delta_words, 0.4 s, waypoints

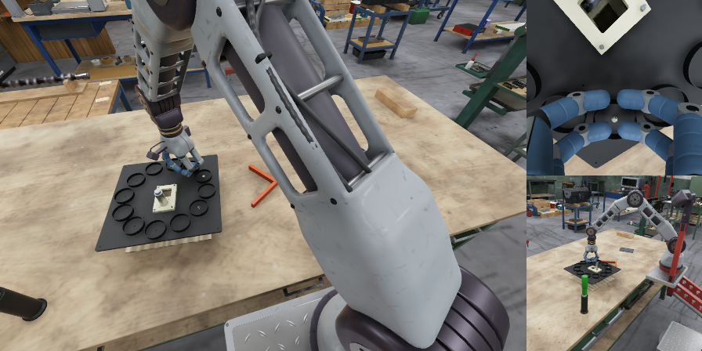R -244 515 490, 0 100 1, -87 0 49, 6, tips 19 -11 130, 18 11 130, -18 11 131, -18 -11 131. Base. Head -16 48. Camera 614, 0 74 67, 100 0 0

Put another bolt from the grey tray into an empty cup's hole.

R right 147 up 26 away 41 tipnear 2 cw 8 close 1i500500500m500500500r500500500
